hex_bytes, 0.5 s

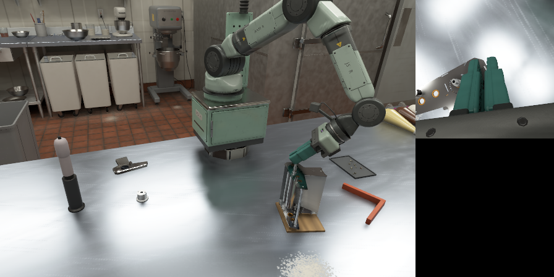R 260 406 705, -65 73 21, 31 0 95, 8. Camera 579, 1 44 90, 100 -1 0

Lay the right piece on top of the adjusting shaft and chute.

81480D8097DF7F382DFF1
